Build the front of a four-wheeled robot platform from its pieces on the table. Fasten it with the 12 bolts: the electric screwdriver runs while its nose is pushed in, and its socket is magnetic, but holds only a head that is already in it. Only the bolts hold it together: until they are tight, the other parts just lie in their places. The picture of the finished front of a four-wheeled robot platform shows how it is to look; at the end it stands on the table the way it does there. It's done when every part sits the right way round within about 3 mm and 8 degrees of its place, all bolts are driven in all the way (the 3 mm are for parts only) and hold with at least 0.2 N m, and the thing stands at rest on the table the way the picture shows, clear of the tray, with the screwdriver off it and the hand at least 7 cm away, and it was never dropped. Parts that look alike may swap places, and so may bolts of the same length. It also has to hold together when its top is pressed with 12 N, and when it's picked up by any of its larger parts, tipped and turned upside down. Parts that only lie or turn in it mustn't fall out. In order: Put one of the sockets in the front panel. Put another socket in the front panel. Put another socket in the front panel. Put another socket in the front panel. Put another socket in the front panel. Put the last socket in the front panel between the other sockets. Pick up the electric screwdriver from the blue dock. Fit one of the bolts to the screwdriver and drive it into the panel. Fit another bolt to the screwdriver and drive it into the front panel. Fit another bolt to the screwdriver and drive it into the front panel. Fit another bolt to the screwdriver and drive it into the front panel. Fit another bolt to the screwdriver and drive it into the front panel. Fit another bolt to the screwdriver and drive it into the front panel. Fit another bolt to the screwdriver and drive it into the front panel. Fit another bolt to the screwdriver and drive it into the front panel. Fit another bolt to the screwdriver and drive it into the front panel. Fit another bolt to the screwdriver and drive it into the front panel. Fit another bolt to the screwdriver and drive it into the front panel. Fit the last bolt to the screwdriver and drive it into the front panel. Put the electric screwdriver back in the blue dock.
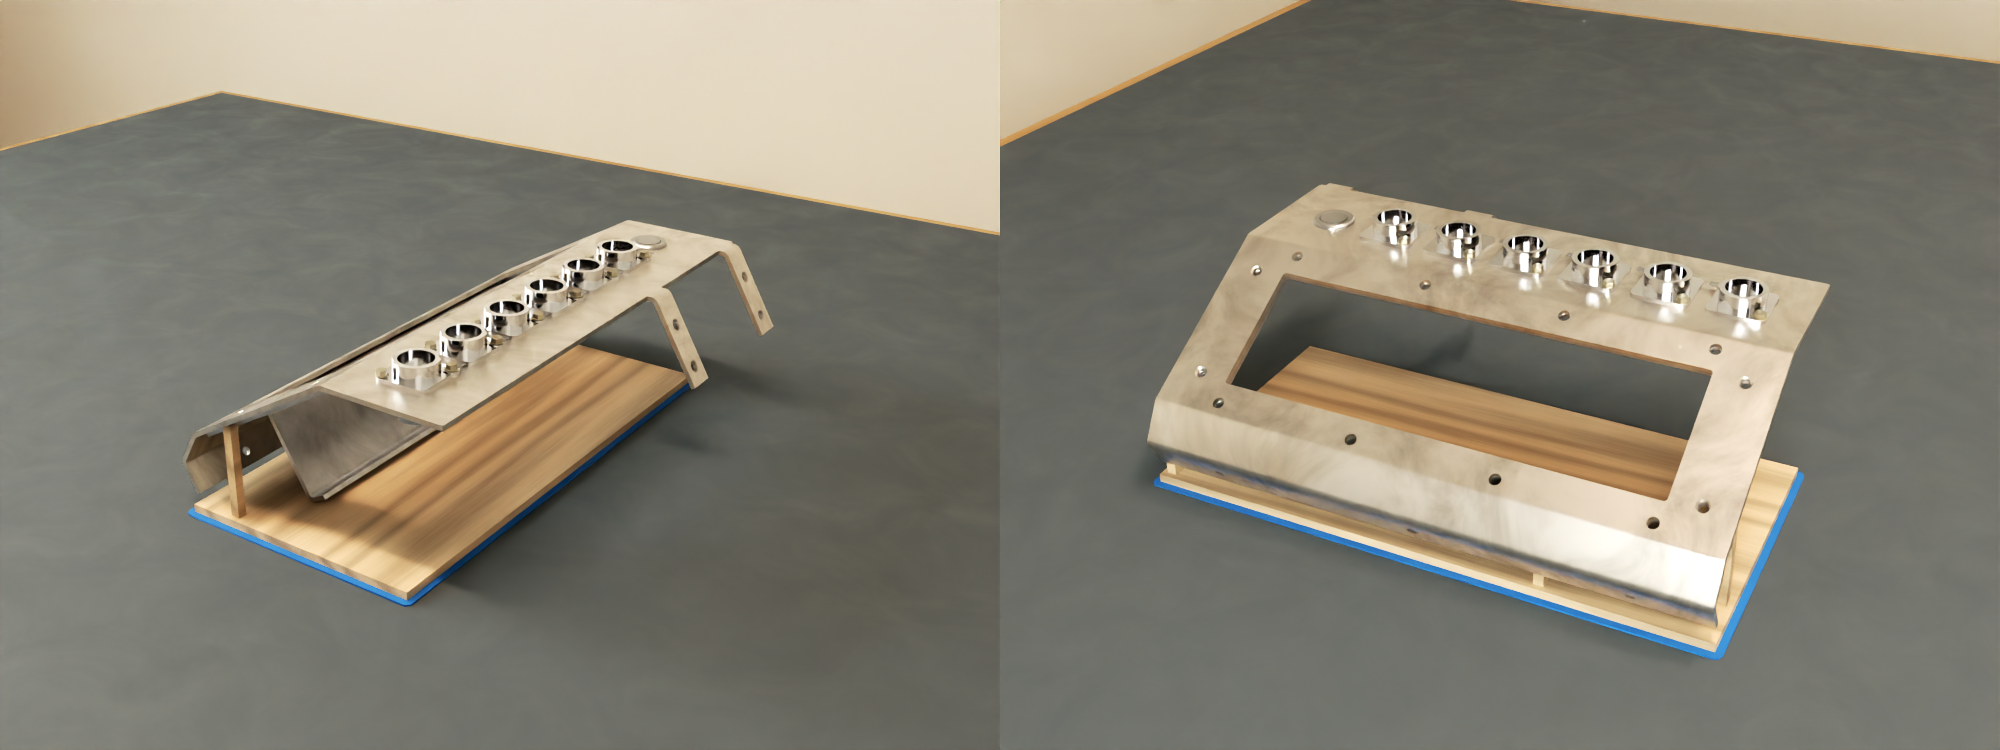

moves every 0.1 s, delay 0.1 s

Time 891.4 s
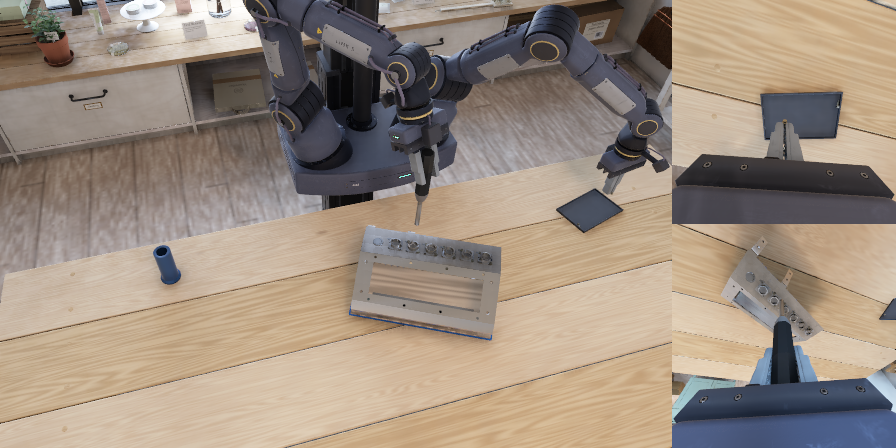C549 R550697454523593471579500561028e473630516 L678757502500600500408500461002e617654516

R506494504499495500500 L451484484498515502500
R507494505499494500500 L449487485498517504500
R507494506500493500500 L448488485496518506500
R508494506500492500500 L445487483494520507500
R508494506500492500500 L444488482492521508500
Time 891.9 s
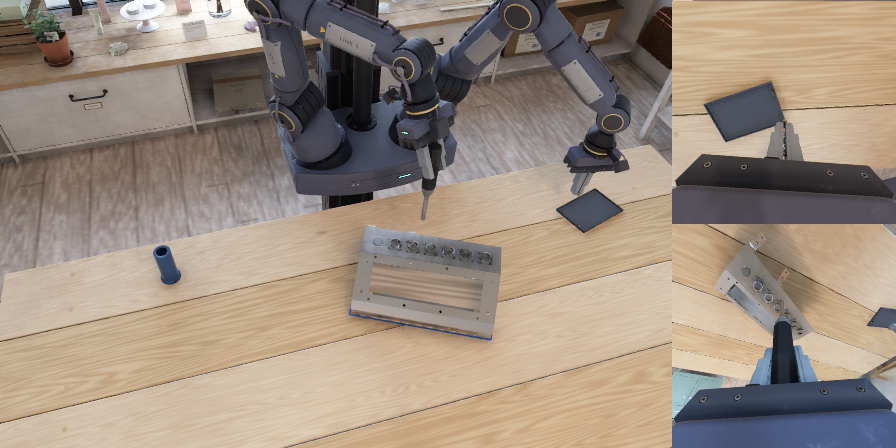C549 R554694456525593473572500569028e474630516 L651749494493600495401492491002e604641525

R507494506500493500500 L444489482490522510500
R506495505500494500500 L445489482487523513500
R506495505500494499500 L444488482484523515500
R506496505500495499500 L445489483480522515500
R504496505500496500500 L445489484477521516500
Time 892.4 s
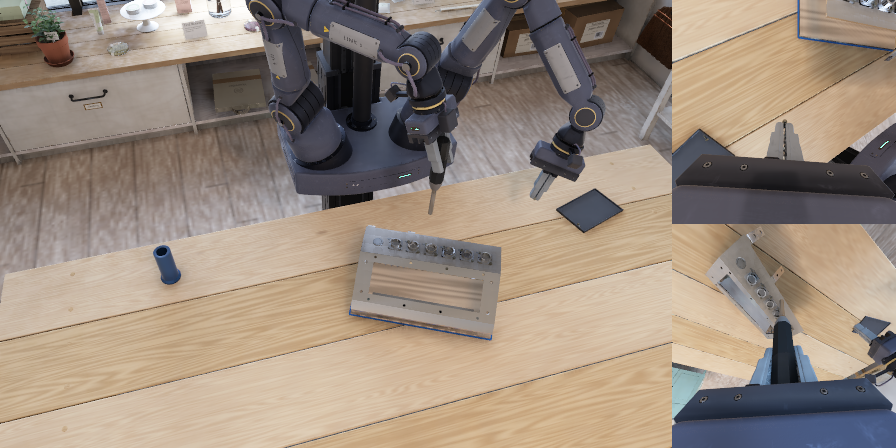C549 R558692458529593477563500578028e475631514 L621743485467592481410475536002e603635538

R504496504500497500500 L444489483475520518500
R503497504500498500500 L444490482473518519500
R503497503499498500500 L442490481471516519500
R502497503 L443490482471513519500e515514479
R501498503500499500500 L445490482471509518500
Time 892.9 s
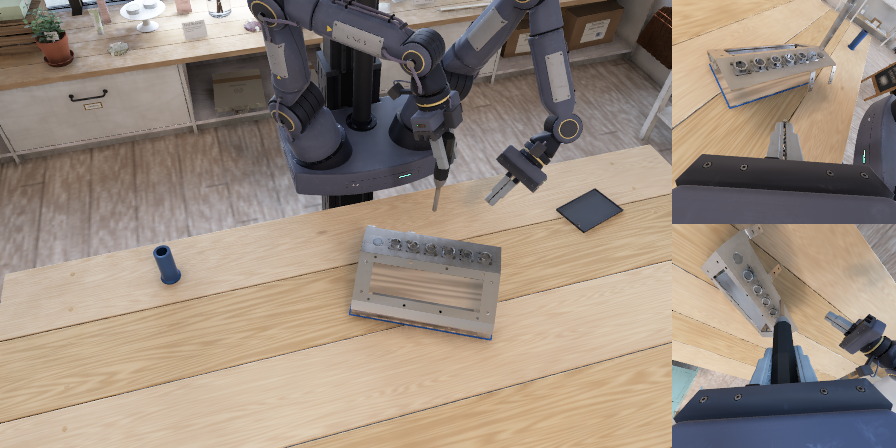C549 R560691460530593477559501581028e476631514 L590738476430560462439477576002e611638539

L449491482473506516500
L454492482476504514500
L461494483481503512500
L469496486488501508500
L474497487494500504500
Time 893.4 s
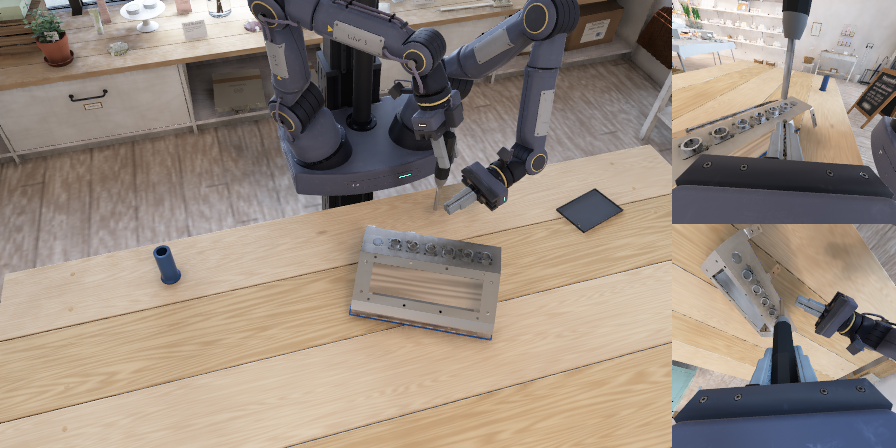C549 R560691460530593478559500581028e476631514 L565735467414521453452497587002e617648524

R499498501 L480497490497500502500
L485498492
L492499496
hold
hold
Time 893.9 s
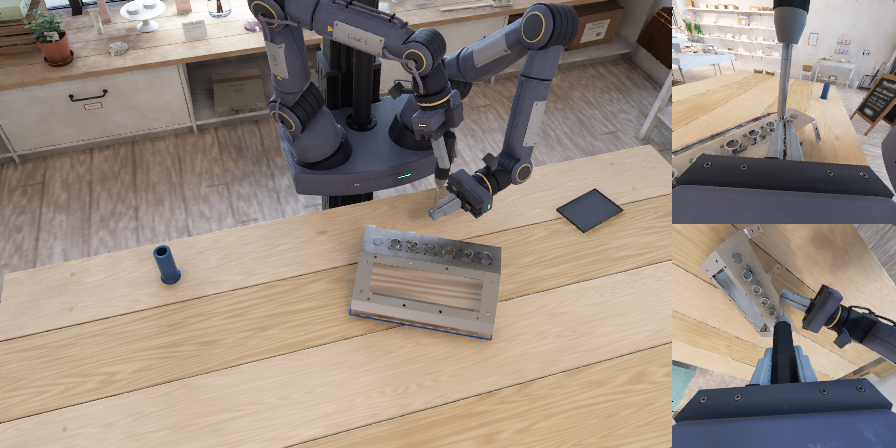C549 R560691460530593478559500581028e476631514 L557734463414517452452499587002e616651519

hold
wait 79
R499499501
R498501502
R497502503
R496502504
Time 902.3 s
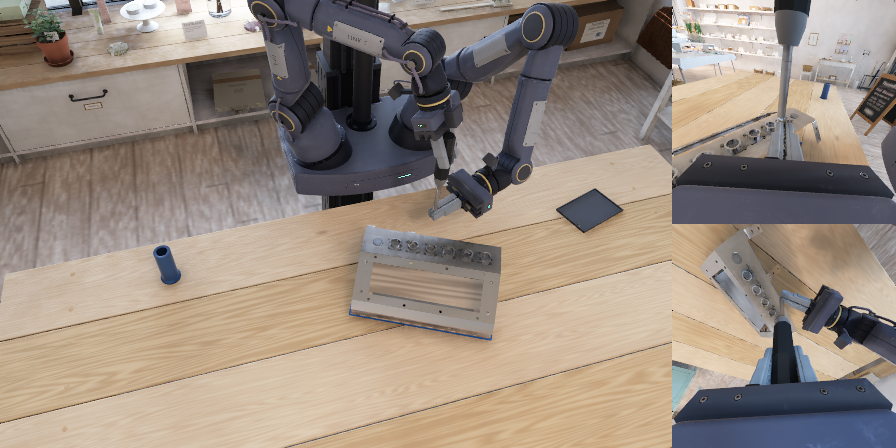C549 R560692460530593478559500581028e476631514 L557734463414517452451499587002e616651519

R496502503
R498502502 L499499500
R499502501
R499502501
hold
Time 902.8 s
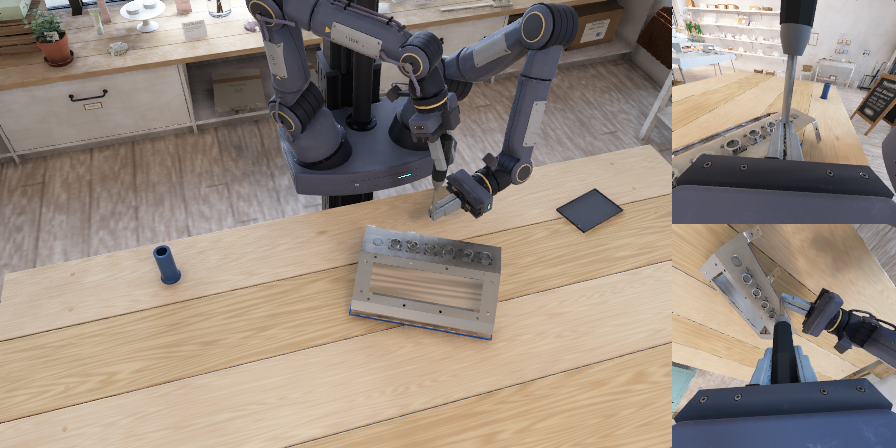C549 R559693461530593478559500581028e475631515 L557734462414517452451499587002e616651518

R498500501
R498500502
R498500502
L500498501
R499501501
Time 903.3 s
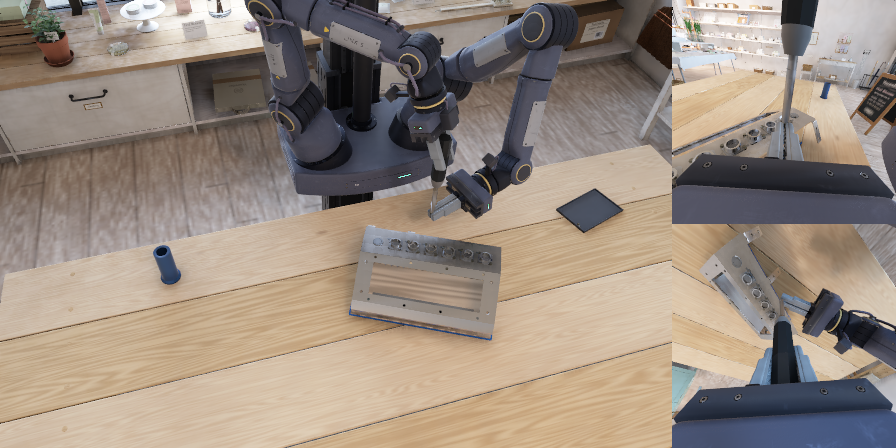C549 R559694461530593478559500581028e475631515 L557734462414518452452499587002e616651518

hold
R499501500
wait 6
R500501501
hold
hold
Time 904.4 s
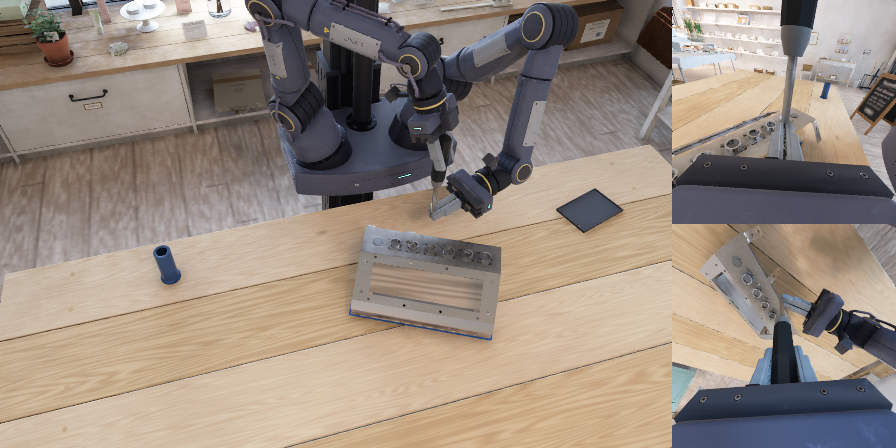C549 R559694461530593478559500581028e475631515 L557734462414518452451499587002e616651519

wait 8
R499500501
R500498501
L500498501500498500500
R500498501 L500499501500495500500
L500499501499494500500
L500500501500494500500
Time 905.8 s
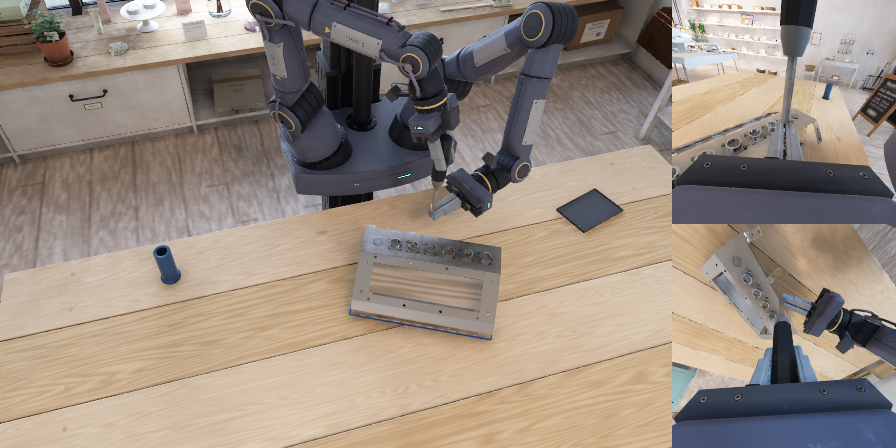C549 R559693461530593478559500581028e475631514 L557734462415517449449499586002e616650519

L500501501500496500500
R499499501 L500501501500498500500
R499500501
hold
R498499501 L499499501
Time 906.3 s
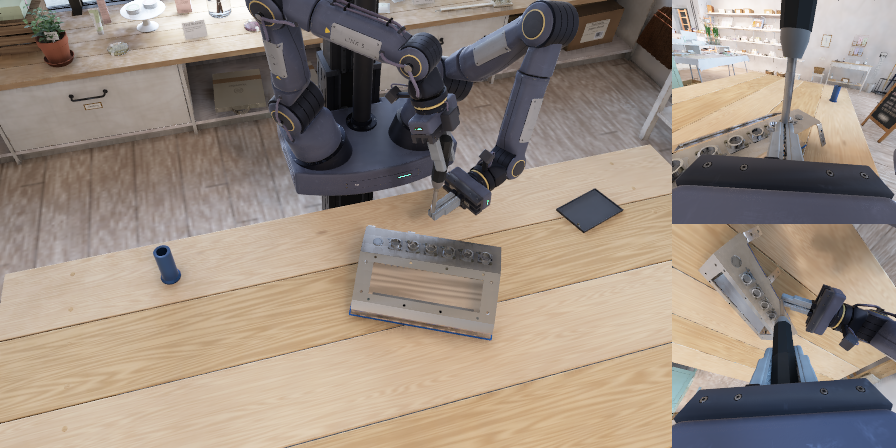C549 R559694461530593478559500581028e475631514 L557734463419517444443499582002e616650520

R498499502
hold
R499499501
hold
hold
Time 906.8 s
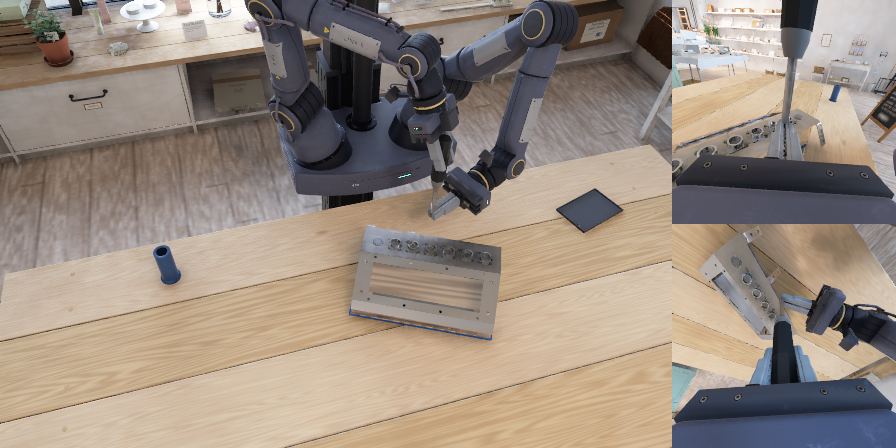C549 R559694461530593478559500581028e475631515 L557734463419517444443499582002e616650520

R499500501
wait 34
L500499501500500500514
L500499501500500500507
hold
hold
hold
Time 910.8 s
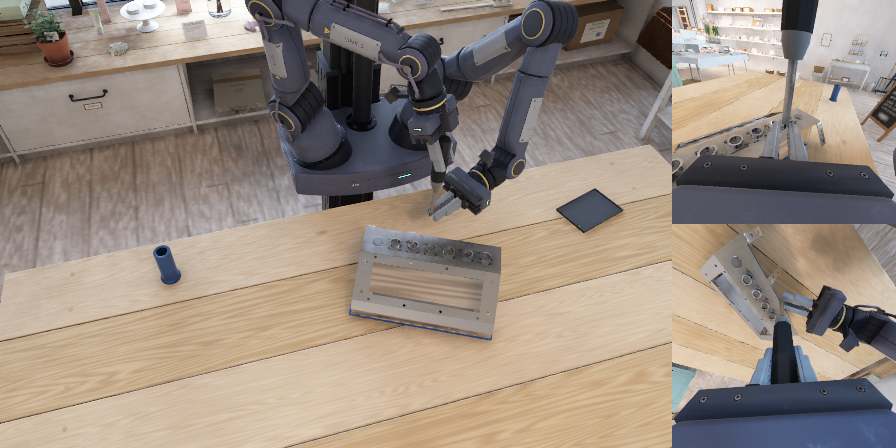C549 R559695461530593478559500581028e475631515 L557734463419517444443499582016e616650520

hold
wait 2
R499498501 L500500502
L506500506
R499497501 L515501511500500499500
R498496501 L526503515502500496500
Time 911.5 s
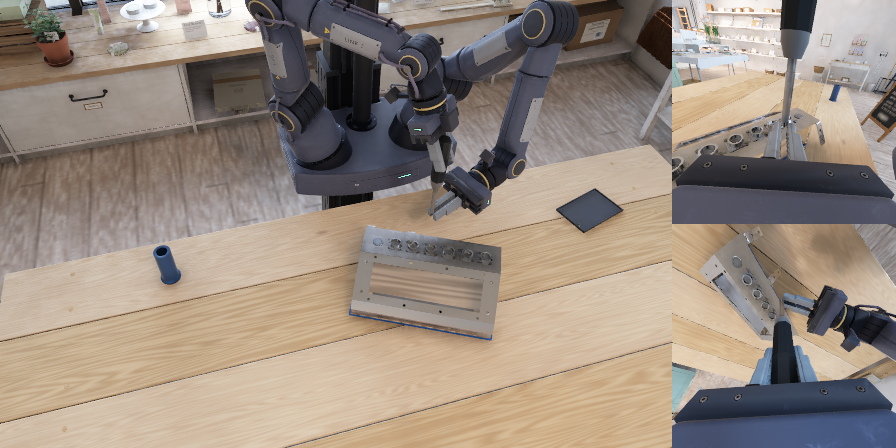C549 R559694461530593478559500581028e475631515 L558734463419517444443499582007e616650520

R497496499500501500500 L535506517504500493500e501489518
R494498496500503500500 L543508517506501488500
R490501493500504500500 L549510516508501485500
R486502490500506500500 L554512515509501481500
R484502488500509500500 L554513514510502479500
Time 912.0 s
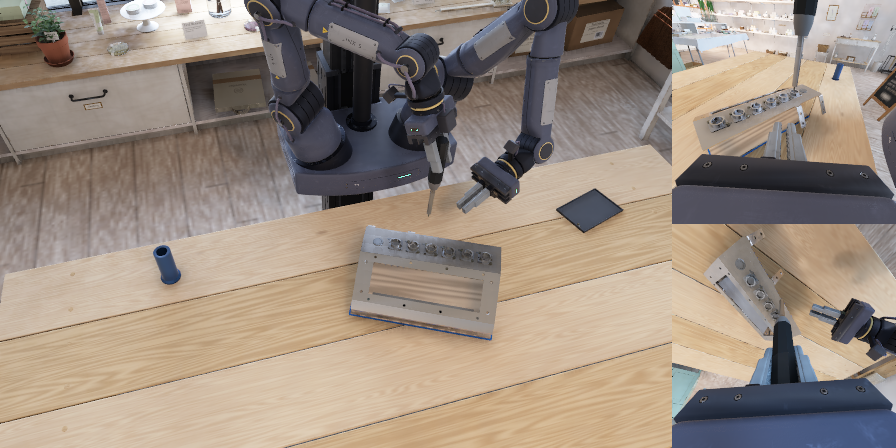C549 R557694459529593477561500579028e474631515 L579738471423535447444502583007e617644531

R482503485500512500500 L555513513512503478500
R480504484500513500500 L556513513513503477500
R480505485500512500500 L556512511513503476500
R481505487499511500500 L556512511513504475500
R484506489499509500500 L557512512514504475500
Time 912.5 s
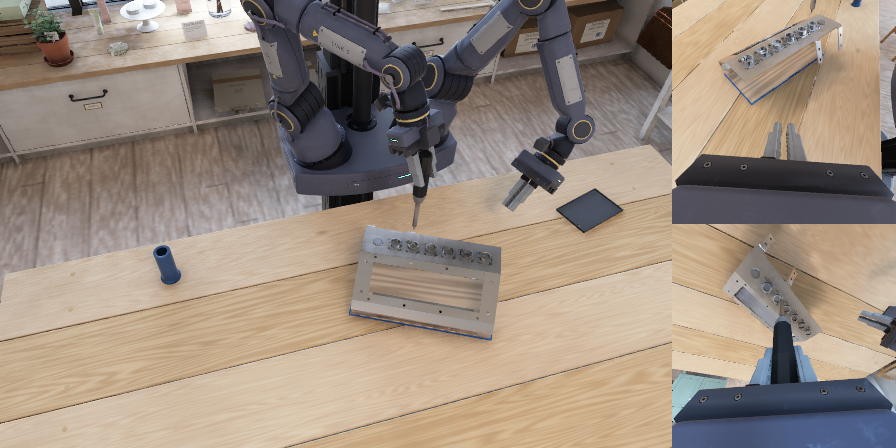C549 R547697451524593472576500565028e472631515 L609745478443572461450506586007e614640538

R486507490500508500500 L557512513514504476500e489501483
R489509493500505500500 L557512512514504477500
R493510495500503500500 L557513512514504478500
R496509498 L552515512512504481500
R498508500 L548517512511504483500
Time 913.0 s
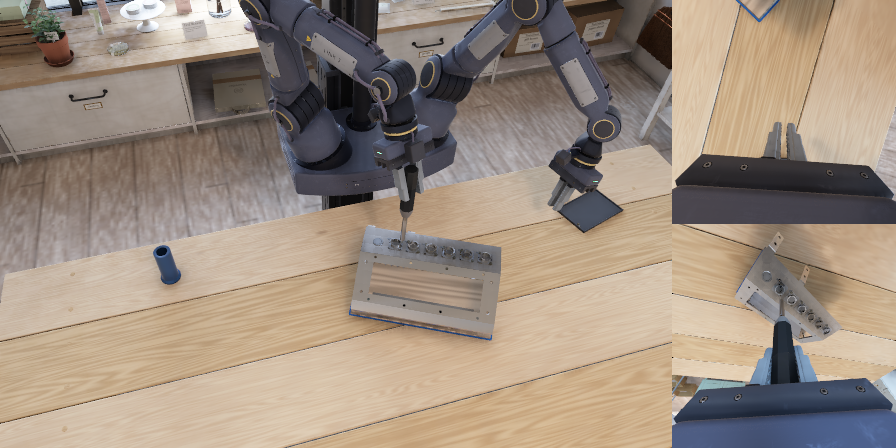C549 R541702446520593469584500555028e471631515 L640751483477596485458504591007e610641529

R499505501 L542518510509503487500
R499503501 L535520508506502490500
L523522506504501494500
L512521503502500497500
R499499501 L504517501
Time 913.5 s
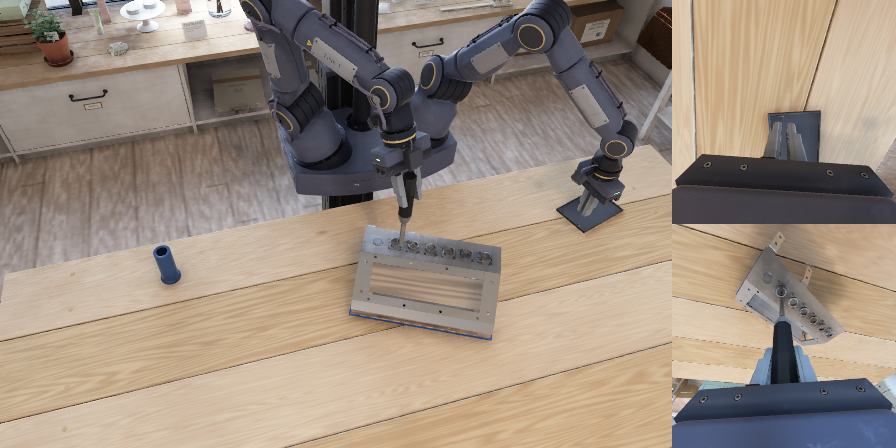C549 R541705446520593469584500555028e472631515 L661762488498600500463499593007e612650517

L500513500
L499506500
hold
L499499501
hold
hold
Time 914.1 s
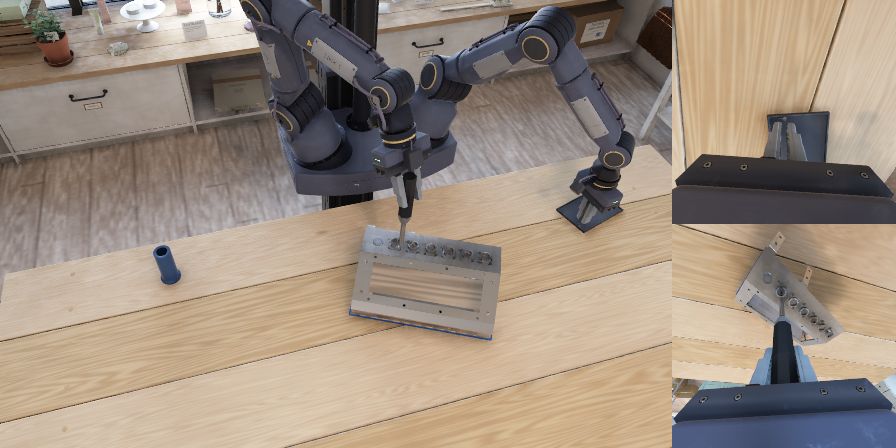C549 R541705446520593469584500555028e472631515 L662768488499600500463499593007e614653514

hold
hold
hold
hold
hold
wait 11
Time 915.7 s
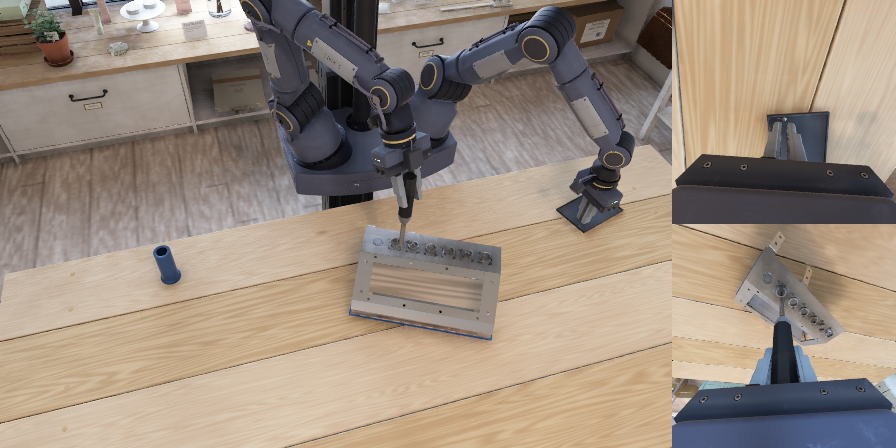C549 R541705446520593469584500555028e472631515 L662768488499600500463499593007e614653514

hold
hold
hold
hold
hold
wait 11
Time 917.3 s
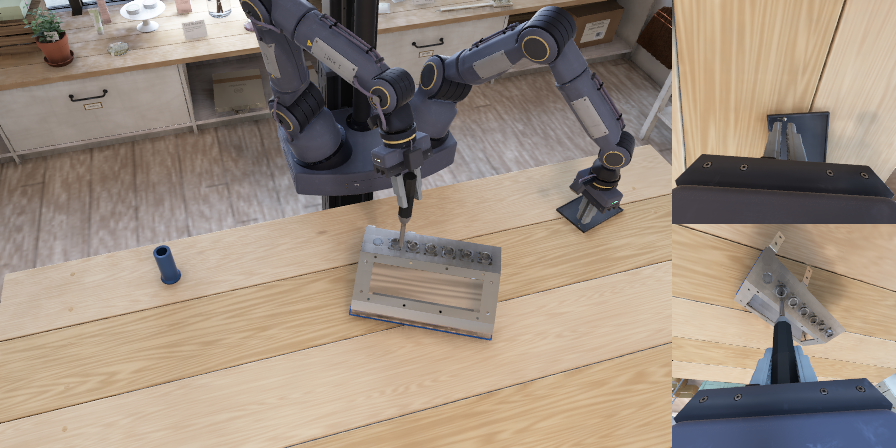C549 R541705446520593469584500555028e472631515 L662768488499600500463499593007e614653514

hold
R499500501
R499501501
R499502501
R499502501
R499502501
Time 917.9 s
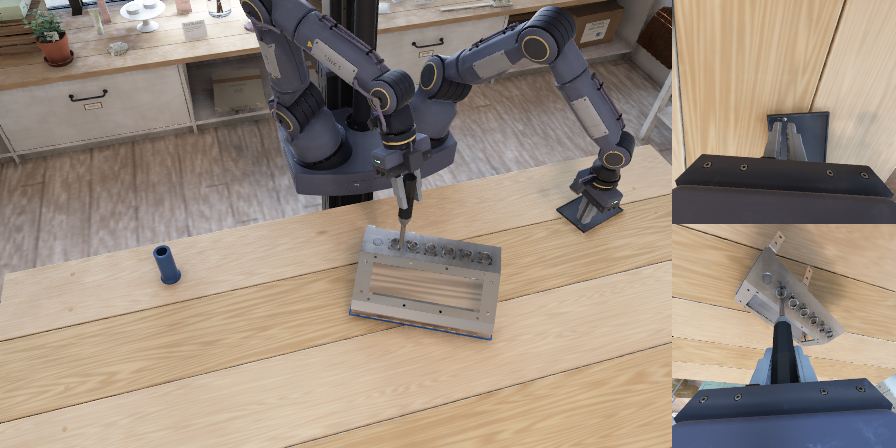C549 R541706446520593469584500555028e472631514 L662768488499600500463499593007e614653514

R499501501
R499501501
R499501501
R499502501
hold
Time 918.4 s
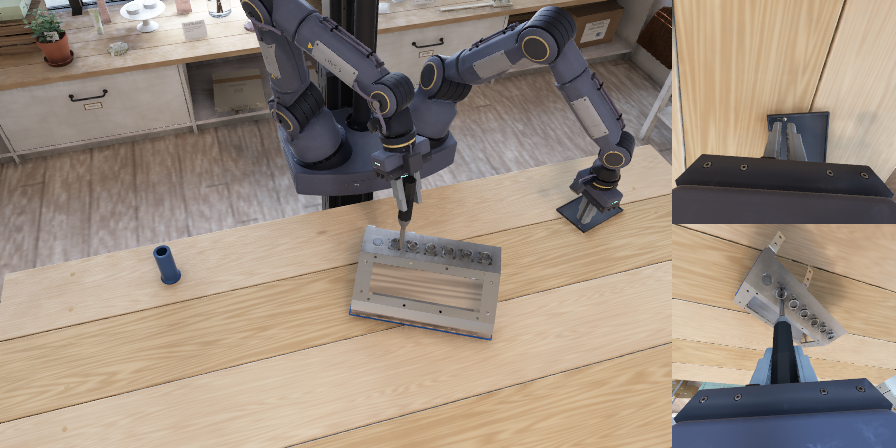C549 R541708446520593469584500555028e472631514 L662768488499600500463499593007e614653514

R499499501
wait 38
R499499502 L498501500500499500500
L497503500500498500500
R499499502 L497503500
R499499502 L497503500499499499500
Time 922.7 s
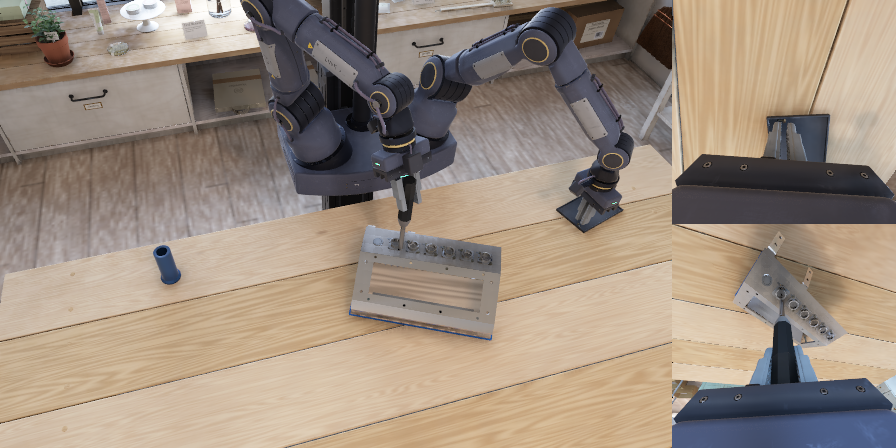C549 R541708446520593469584501555028e472631514 L661769488499600500461499592007e614654514

L498503500
R499499502 L499502501500499500500
L500502501
R499500501
R499501501 L499501501
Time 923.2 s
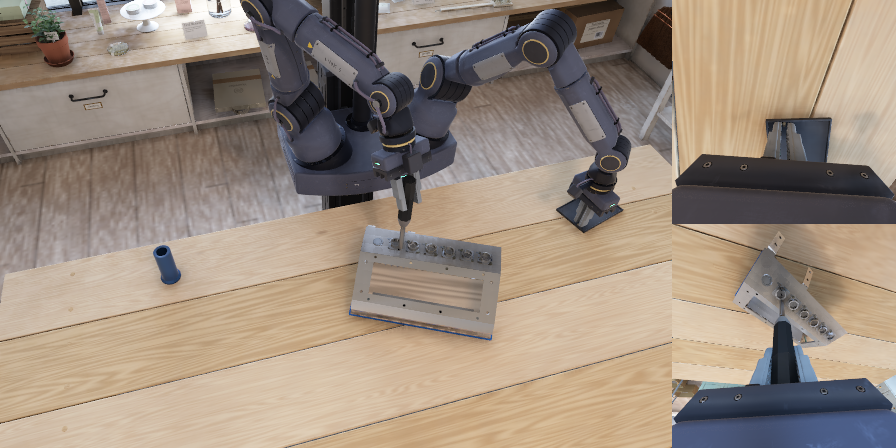C549 R541708447520593468584501555028e472631514 L661771488500600500460500592007e614655513

R499503500
R499505501
R499505501 L499499500500500500493
R499505501
R499505501
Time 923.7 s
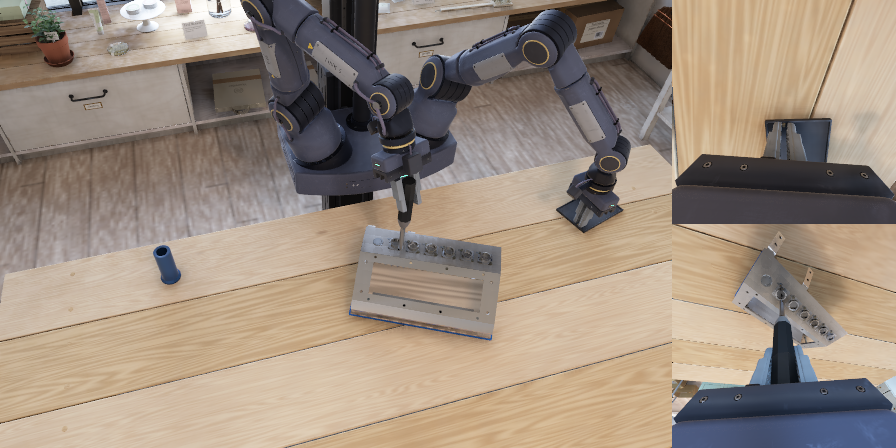C549 R541709447520593468584501555028e472631514 L661771488500600500460500592007e615655513

R499505501
R499505501
hold
hold
hold
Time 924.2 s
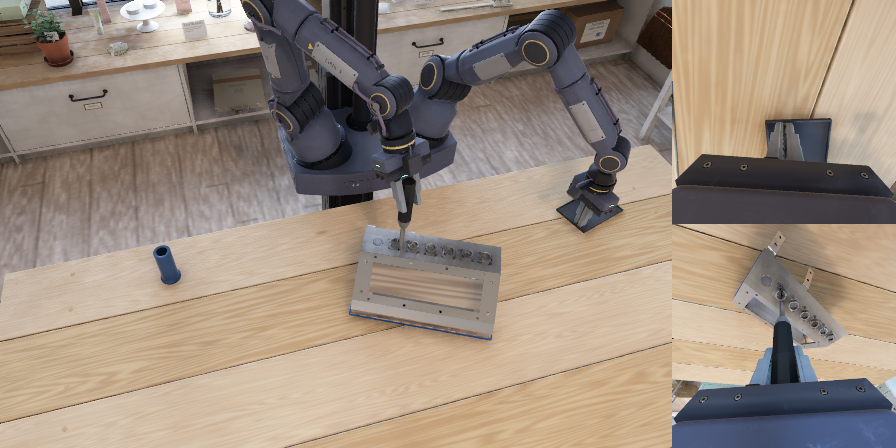C549 R541709447520593468584501555028e472631514 L661771488500600500460500592002e615655513

R498505500
L500498501
L500497501
L501497502
L501497504
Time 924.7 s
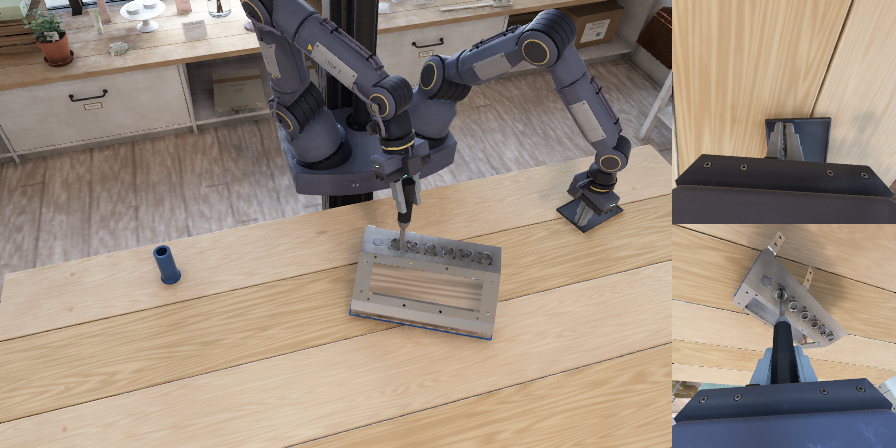C549 R540709446520593468584500555028e472631514 L661771488500600500460500592002e615655513

L503498507
L504499509
L504500508
R499505501 L503501507
L501501504
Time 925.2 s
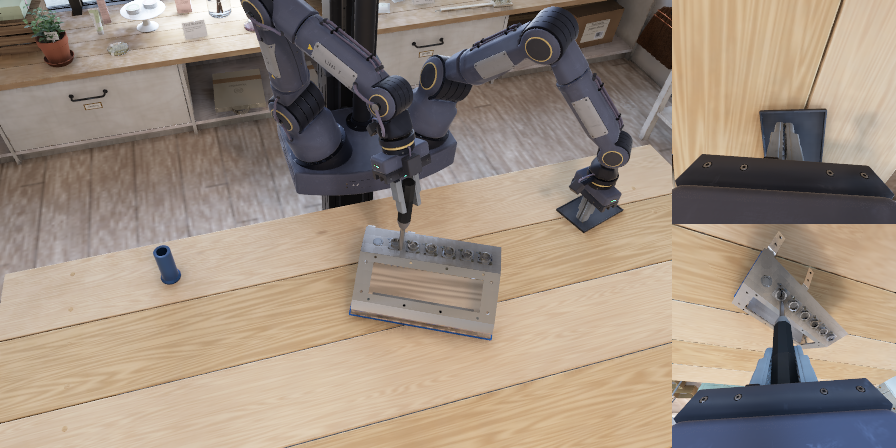C549 R540710446520593468584500555028e472631514 L663770491499600500460500592002e616654515

L500501502
hold
L499499500500500500515
L499499500500500500507
hold
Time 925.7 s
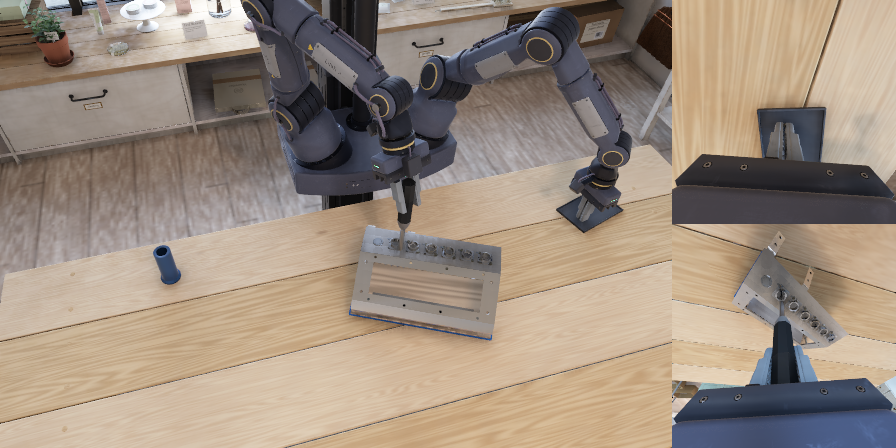C549 R541710446520593468584501555028e472631514 L663771492499600500460500592002e617654515

hold
hold
R499504500
hold
hold
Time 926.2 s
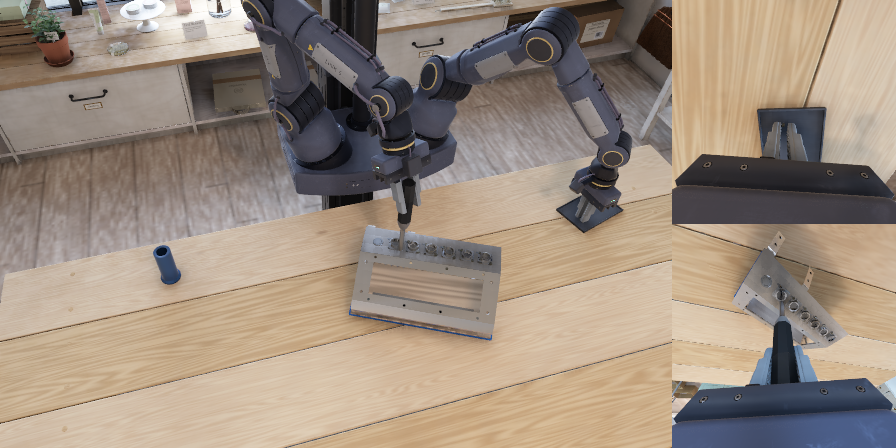C549 R541710446520593469584500555028e472631514 L663771492499600500460500592008e617654515

R499504501
hold
hold
L500497501
L499494501
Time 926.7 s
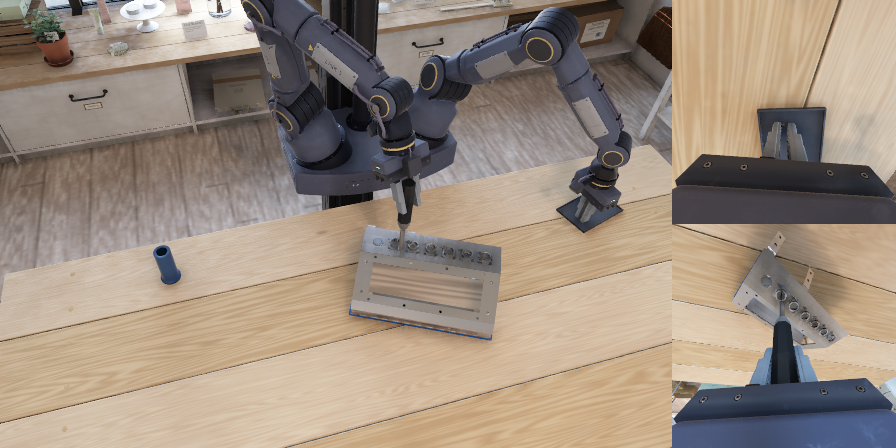C549 R541710446520593468584501555028e473631514 L663771492499600500460500592008e617654515

R499505501 L499492500
L499491500500501500503
L499493499500506500503
R499505500 L499496499500513500503
L500498499500523500503
